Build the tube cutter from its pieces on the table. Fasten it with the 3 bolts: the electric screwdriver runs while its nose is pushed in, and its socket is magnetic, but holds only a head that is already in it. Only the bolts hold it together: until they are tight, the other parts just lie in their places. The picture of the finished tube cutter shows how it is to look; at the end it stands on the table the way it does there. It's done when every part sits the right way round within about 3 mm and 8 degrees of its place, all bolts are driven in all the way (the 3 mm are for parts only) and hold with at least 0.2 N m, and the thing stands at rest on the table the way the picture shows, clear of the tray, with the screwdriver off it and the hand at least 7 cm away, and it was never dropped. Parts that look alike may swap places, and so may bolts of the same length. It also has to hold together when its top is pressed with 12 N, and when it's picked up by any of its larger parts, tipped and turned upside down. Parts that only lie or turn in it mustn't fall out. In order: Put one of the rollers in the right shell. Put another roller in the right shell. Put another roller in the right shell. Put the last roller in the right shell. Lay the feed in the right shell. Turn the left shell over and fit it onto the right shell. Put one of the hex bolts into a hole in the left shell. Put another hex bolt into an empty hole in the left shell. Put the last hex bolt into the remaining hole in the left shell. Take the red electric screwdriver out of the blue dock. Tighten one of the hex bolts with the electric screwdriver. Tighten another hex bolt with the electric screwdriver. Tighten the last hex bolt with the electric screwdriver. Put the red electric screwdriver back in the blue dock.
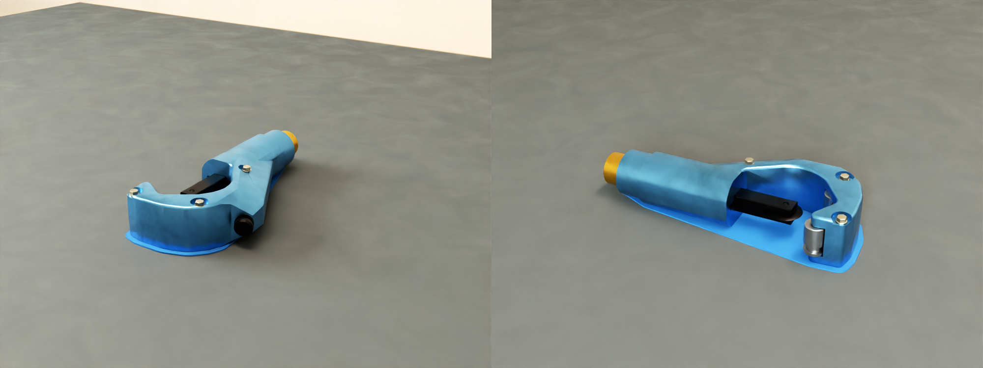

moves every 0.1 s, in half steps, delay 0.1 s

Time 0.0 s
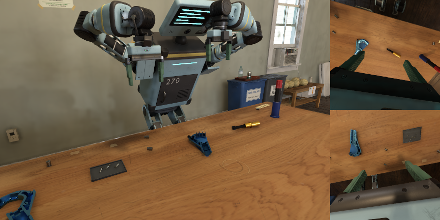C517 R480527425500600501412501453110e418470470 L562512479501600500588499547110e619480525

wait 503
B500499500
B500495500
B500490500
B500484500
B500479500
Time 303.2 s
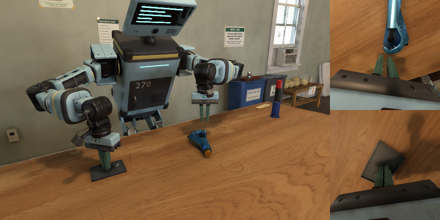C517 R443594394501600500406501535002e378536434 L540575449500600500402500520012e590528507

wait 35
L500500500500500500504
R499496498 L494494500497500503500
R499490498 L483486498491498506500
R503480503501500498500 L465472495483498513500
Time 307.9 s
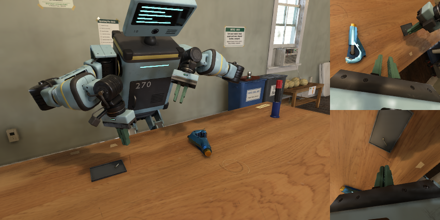C517 R462577409515597518411505545002e384534430 L508549444464580452407470521016e590531508

R569454564525510485500 L470472496485498514500
R568452560525510485500 L485486500491500506500
R569450556525510487500e538500488 L496494501497500503500
R575448556525510487500
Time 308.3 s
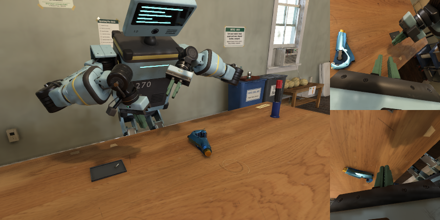C517 R477566422526590534415505552002e391536427 L502544443457571444410465524016e589533507

R578450557525510487500
R572454557524508489500
R559460550522508490500
R541470536517506493500
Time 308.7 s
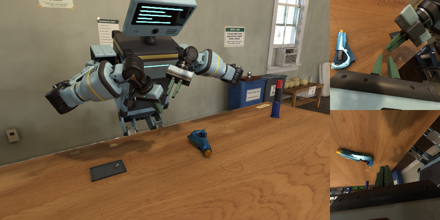C517 R493556434536580547419502558002e401537425 L502544443457571444410464524016e589534508

R524482520509504495500
R512492507
hold
R500500500
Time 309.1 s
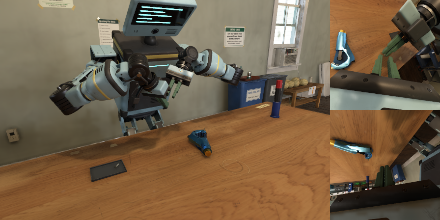C517 R498552438540576551420501561002e406537424 L502544443457571444410464524016e589534508

R500500500
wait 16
L498502499
L497504497
L497508497
L495510495
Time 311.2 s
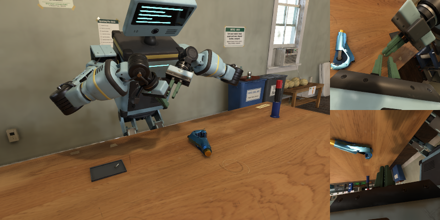C517 R498552438540576551420501561002e406537424 L502544443457571444410464524016e588534507

L492514494
L491518490500502500500
L493518489
L495514489
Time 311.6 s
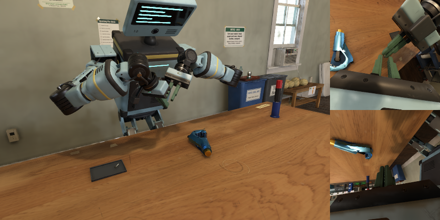C517 R498552438540576551420501561002e406537424 L500546442457571445410464524016e587535507

L496510493
L495506497
hold
hold
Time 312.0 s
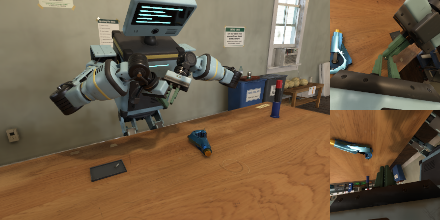C517 R498552438540576551420501561002e406537424 L499549440457571445410464524016e586537506

L500500500500500500484
hold
hold
hold
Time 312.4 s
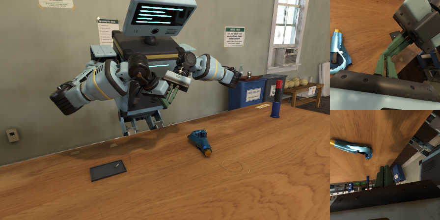C517 R498552438540576551421501561002e406537424 L499549440457571445410464525006e586537506

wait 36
R500500500500500500515
R500500500500500500510
hold
hold
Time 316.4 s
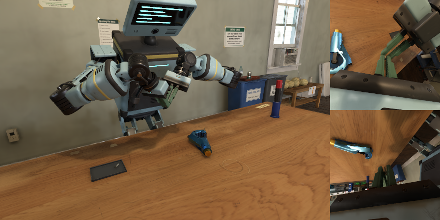C517 R498552438540576551421501561012e406537424 L499549440457571445410464524006e586537506

hold
R497496497
R494490491
R491482488
R488478485
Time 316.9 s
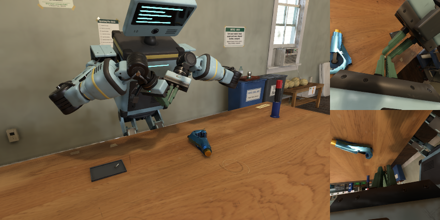C517 R497551437540576551421501561012e405537424 L499549440457571445410464524006e586537506

R482478480498498501500 L506506500503500497500
R476484473496496501500 L513516503506500492500
R466502466488494503500 L526532503517502485500
R453522459481490507500 L539546506525502479500
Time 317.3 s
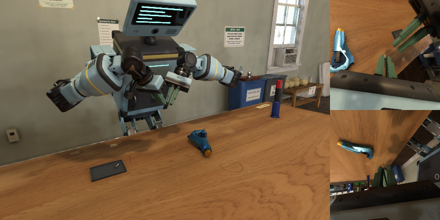C517 R493547432538578550419502559012e404534424 L501552440460575447409467524006e586536506

R443544449474486509500 L553562510534504472500
R434560441470484510500 L564574516540504466500
R434566441468482513500e463494508 L569574516542506464500
R439564442470482512500 L568568515540506466500
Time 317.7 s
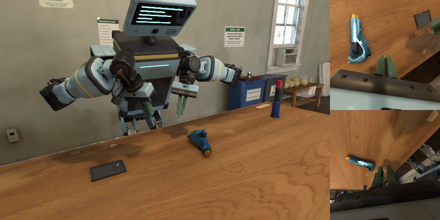C517 R480557421528589537413507549012e397533425 L513566443477593471404482519006e586533505

R440560442471482514500 L561558512536504472500
R436562439473482514500 L550548509531502475500
R431558438471480516500 L535534507522502482500
R427558437471480516500 L524524506513502488500
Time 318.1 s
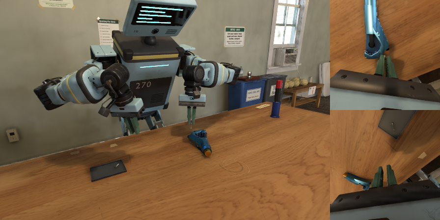C517 R466571408515597520407507535012e390533427 L525578445496600496402497520006e583531501

R437552443475482515500 L514512505507502494500
R448548452479484514500
R466536466484488511500
R480522479489494507500
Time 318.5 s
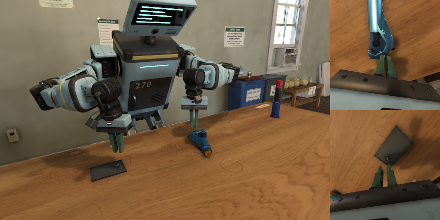C517 R453582396503600504402502522012e385534430 L528580446499600500402499521006e582531500

R491510490
R497502497
hold
hold
hold
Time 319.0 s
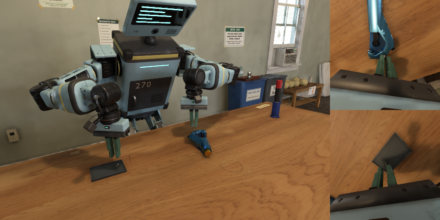C517 R452583394501600501402501520012e384534430 L528580446499600500402499521006e582531500

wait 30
L500502500
L502508499
L502510499
L502508499
L502506499
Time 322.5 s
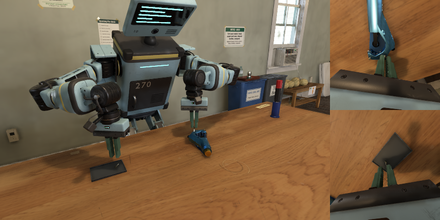C517 R452583394501600501402501520012e384534430 L528581446499600500402499521006e582532501

L500506500
L500504500
L500500500
hold
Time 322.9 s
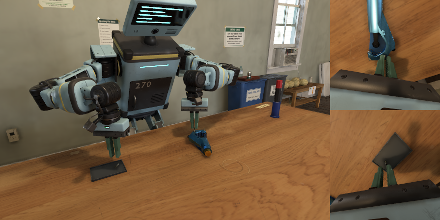C517 R452583395501600501402501520012e384534430 L528582446499600500402499521006e582532501

hold
hold
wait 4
L498502501
L498504501
